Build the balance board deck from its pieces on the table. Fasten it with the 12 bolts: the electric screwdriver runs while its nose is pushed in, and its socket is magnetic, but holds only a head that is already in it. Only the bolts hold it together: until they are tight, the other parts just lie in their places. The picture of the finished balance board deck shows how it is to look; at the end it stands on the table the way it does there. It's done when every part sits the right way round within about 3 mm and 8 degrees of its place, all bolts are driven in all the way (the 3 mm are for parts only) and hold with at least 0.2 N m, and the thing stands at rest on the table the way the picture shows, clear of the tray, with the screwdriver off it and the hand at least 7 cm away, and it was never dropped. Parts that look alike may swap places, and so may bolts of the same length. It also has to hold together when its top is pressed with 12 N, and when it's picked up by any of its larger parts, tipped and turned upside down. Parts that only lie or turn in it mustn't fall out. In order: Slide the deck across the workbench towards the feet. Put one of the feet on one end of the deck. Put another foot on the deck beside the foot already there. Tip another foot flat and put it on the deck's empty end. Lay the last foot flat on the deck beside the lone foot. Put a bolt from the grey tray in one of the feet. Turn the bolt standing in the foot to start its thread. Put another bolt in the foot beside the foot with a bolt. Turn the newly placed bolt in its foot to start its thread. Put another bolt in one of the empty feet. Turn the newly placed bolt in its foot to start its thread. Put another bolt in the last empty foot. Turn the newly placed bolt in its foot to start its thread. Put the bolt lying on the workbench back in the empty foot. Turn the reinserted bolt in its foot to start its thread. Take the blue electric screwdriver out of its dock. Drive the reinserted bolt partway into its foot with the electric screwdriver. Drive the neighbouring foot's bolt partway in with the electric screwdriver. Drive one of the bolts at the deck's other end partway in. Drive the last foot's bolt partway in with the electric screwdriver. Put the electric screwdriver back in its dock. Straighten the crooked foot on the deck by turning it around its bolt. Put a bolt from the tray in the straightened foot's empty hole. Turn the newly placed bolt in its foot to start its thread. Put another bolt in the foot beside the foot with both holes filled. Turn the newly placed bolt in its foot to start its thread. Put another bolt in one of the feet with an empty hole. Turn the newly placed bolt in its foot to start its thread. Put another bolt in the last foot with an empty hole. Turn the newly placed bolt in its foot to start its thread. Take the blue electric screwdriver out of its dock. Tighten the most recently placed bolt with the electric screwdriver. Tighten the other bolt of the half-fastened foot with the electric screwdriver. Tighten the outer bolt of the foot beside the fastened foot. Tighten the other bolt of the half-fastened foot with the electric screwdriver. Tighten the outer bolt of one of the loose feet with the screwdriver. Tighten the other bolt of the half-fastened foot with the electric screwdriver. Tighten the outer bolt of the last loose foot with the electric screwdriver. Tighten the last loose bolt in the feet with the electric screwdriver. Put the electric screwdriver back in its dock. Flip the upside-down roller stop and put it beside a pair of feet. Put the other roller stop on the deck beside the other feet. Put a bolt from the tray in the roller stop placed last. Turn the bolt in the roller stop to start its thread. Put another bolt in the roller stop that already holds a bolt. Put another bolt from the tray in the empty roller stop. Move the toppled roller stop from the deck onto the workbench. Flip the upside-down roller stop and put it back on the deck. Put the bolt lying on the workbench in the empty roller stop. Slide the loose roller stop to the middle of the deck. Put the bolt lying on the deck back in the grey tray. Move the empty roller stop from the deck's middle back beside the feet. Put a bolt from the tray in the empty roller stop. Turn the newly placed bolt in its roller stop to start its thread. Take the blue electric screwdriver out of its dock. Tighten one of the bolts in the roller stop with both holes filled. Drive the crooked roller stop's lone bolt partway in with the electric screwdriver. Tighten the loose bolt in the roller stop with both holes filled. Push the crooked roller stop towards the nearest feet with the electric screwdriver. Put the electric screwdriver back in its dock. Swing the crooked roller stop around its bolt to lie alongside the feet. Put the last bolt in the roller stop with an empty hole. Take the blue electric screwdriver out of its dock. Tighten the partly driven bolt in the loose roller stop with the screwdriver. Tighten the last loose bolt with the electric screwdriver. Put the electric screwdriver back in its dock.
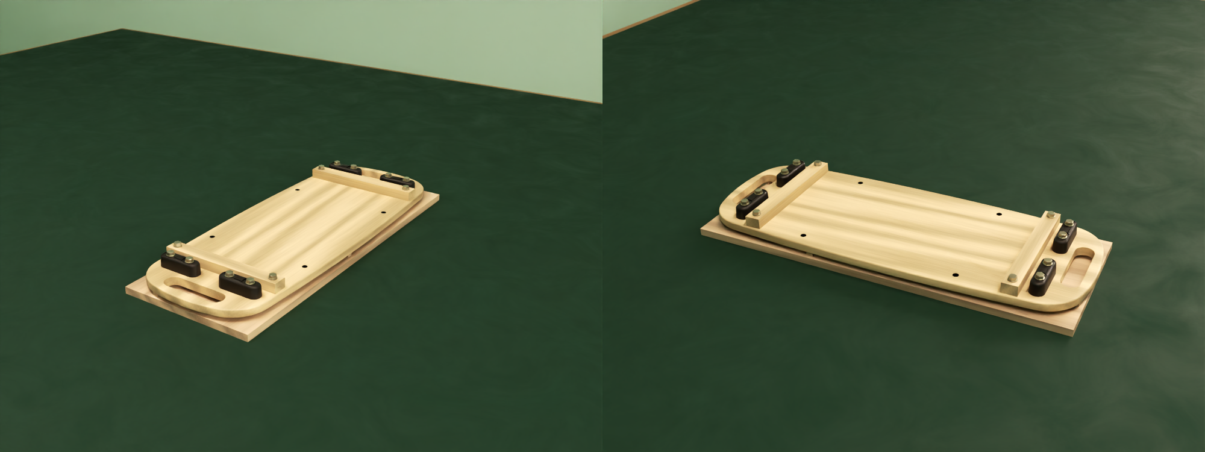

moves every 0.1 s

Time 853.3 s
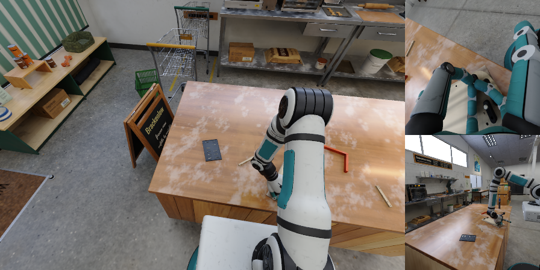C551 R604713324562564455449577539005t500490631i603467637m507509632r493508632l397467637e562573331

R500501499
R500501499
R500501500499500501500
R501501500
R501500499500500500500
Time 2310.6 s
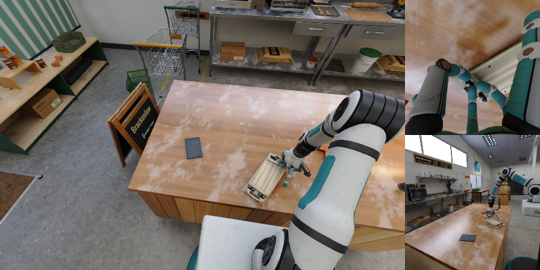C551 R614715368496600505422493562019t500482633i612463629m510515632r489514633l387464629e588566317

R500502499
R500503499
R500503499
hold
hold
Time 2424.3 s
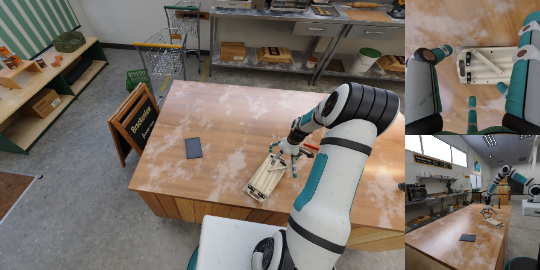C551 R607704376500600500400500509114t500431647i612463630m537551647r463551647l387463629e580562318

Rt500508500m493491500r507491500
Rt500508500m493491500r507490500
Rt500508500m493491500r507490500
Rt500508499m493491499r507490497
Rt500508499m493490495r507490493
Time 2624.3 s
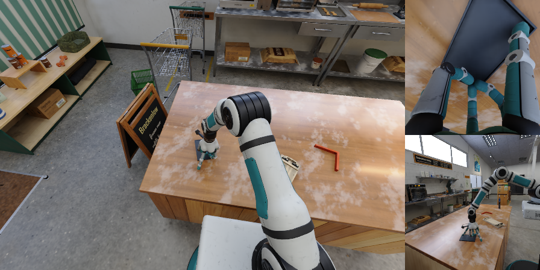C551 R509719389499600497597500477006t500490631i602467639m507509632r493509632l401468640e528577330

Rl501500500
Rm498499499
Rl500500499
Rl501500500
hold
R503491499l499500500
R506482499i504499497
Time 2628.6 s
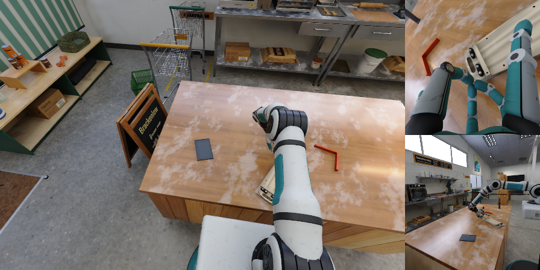C551 R614706388559565453448576540006t500490631i604466637m507509632r493509632l396466637e564599340

hold
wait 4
R501500494
R501502484499500498500
R501504478498500497500
R500507481498500497500
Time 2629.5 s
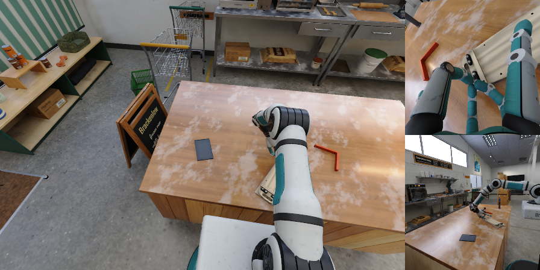C551 R614708381561563452451578539006t500490631i604466637m507509632r493509632l396466637e564597339

R500509487
R500512493
R500510498
R500505499
hold
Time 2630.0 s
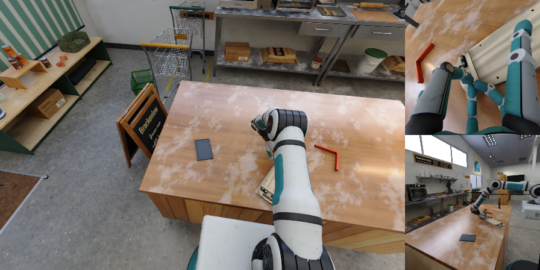C551 R614712379562562452452579538006t500490631i604466637m507509632r493509632l396466637e564600340

hold
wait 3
R501501499
R501502499
R501502499
R500501499
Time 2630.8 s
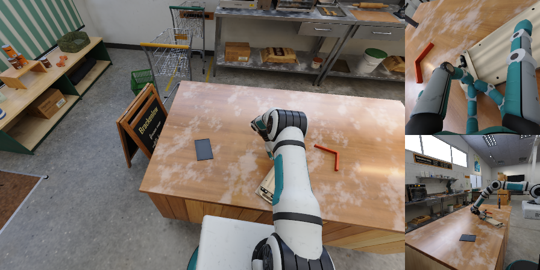C551 R614713379562562452451579538006t500490631i604466637m507509632r493509632l396466637e564600340

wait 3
R501499499
hold
Ri504499497m499500500
R500499499500501499500t500499501m500501501r500500501l496499497
Rt500498501r500501501l492498494
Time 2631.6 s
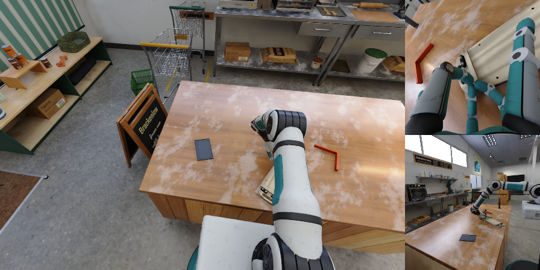C551 R614713379562561451452579539007t500489632i607465635m507509632r493509632l395466636e564601340

R500500499500500500500t500497502i504499496m501502501r500502501l491497493
Rt500498501i504499496
R500500500
R499500501
hold
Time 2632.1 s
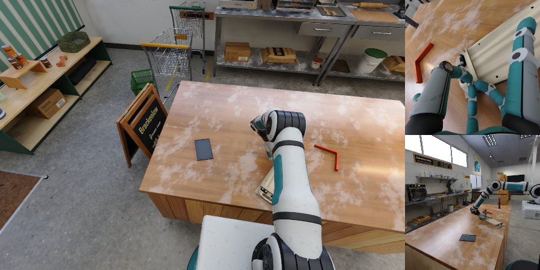C551 R614714380562561451452579539010t500487633i607466634m508510632r493510633l388464630e564601340

R500499500
Rr499501500
R500499499t500498500m501502500r498502500
Rm501503500r499501500
R500499499m501502500
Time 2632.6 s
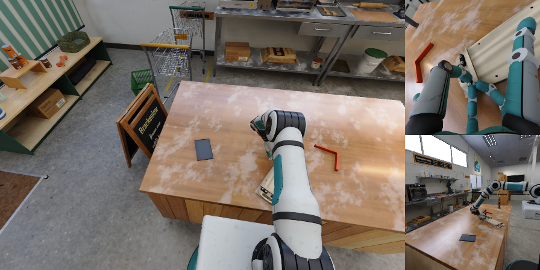C551 R614714380562561451452579539013t500485633i607466634m509511632r491512633l388464630e564601340

R500498499
Rt500498500m501503501r499502500
R500498499m501502501
R500497499t500497500m502502500r498503500
R500496499m501501500
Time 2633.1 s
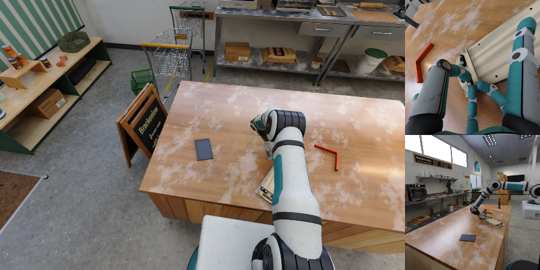C551 R613713380562561451452579539018t500483633i607466634m510514633r490514633l388464630e564601340

R501496499t500498500m502502500r498502500
R501496499t500498500
R501495498r499501500
R500493498
R500491498
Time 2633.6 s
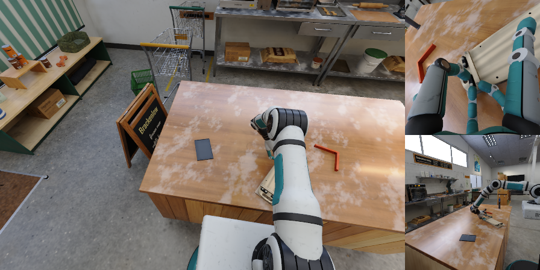C551 R613710379562561451452579539023t500480633i607466634m512516633r489516633l388464630e564598340

R501488499
R502489502
R502493508501500502500
R502497514502500503500
R502498518502500503500
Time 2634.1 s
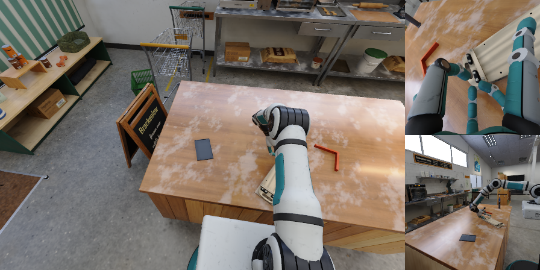C551 R614707384560564452450577540023t500480633i607466634m512516633r488516633l388464630e564597339

R502499515502500502500
R502498508
R501499501
hold
hold
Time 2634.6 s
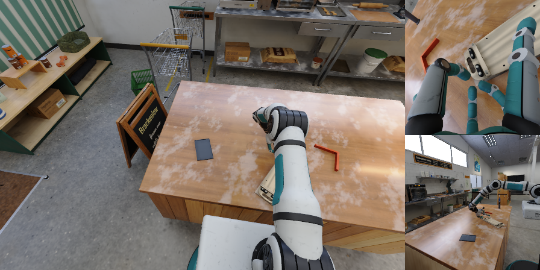C551 R614707387559565453449576541023t500480633i607466634m512516633r488516633l388464630e565599340

hold
hold
hold
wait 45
R501490499501501500500t500498500m501502500r499502500
R501477498502502500500t500500499m500501500r500501500
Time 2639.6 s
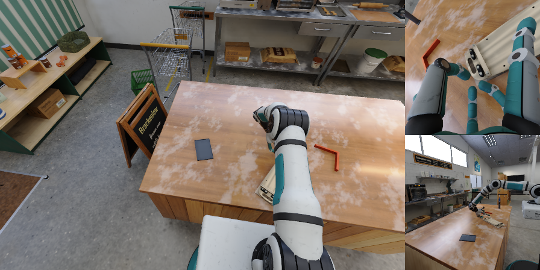C551 R614704387559566453449575542025t500479633i607466634m512516633r488516633l389464630e565598339

R505470496509508498500t500497500m502503500r498503500
R511472495518516495500t500494500m504505500r496505500
R517475494524524494500t500491500m506507500r494507500
R519476493527528494500t500489502m506509502r493509502
R520476493528530494500t500489506m507510506r493510506
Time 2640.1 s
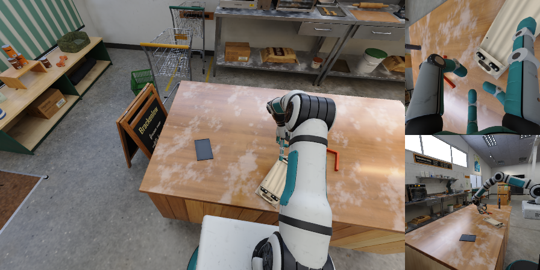C551 R621690385549577461480554582045t500469634i607466634m518524634r482524633l389464630e570581333

R520476493527532495500t500491507m505508507r495508507
R520477493525533496500
R520477493524534497500
R520478493523535498500t500498501
R520478493522535499500t500500499
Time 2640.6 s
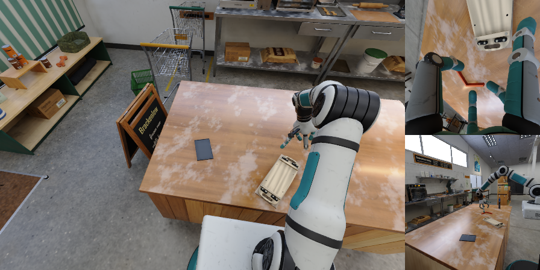C551 R630680382535589472535516592060t500462640i607466634m522531640r478531640l389464630e577566322

R521478494520536500500
R520477494519537501500t500501500
R520477493517538502500
R519477492516538503500
R519477493515538504500
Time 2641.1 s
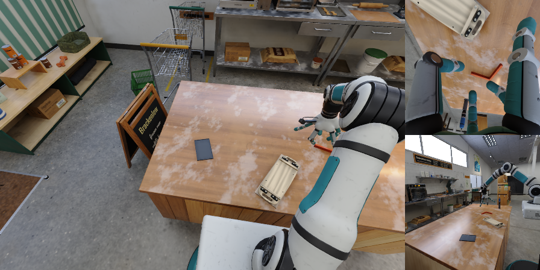C551 R642667380516598487590490541060t500462640i607466634m522531640r478531640l389464630e584558312

R519478493513539506500
R518480493511536507500
R516482493509532506500
R513486494506525505500
R508491496504516504500
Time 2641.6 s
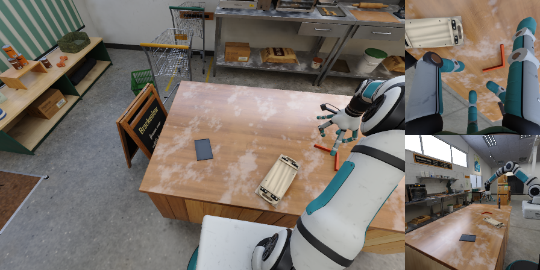C551 R650658377501600499599499483060t500462640i607466634m522531640r478531640l389464630e590555305

R504495498502508502500
hold
R499499499500501500500
hold
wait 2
Rt500496502i502499498m502503502r498503502l501500500
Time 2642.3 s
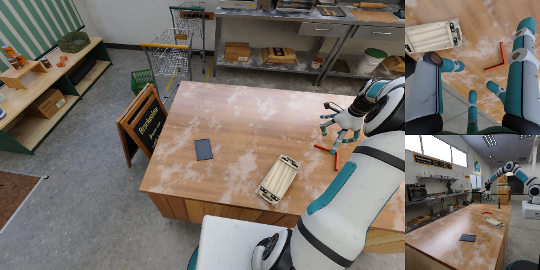C551 R650658377500600500598500478060t500462640i607466634m522531640r478531640l389464630e591555304

Rt500482507i495501503m510514507r489514507l508503506
Rt500463509i486504509m521529509r480526509l517506512
Rt500459505i481506510m527536504r474535505l521507512
Rt500467500i486505507m520527500r481526501l516505508
Rt500482497m512517497r487518497
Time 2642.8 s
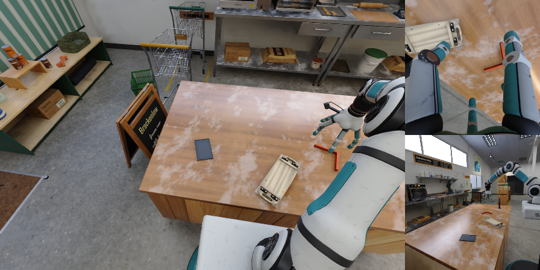C551 R650658377500600500598500478145t500419649i588472647m548566648r453564649l412471646e591555304

Rt500491498m505507498
hold
hold
hold
B500494500
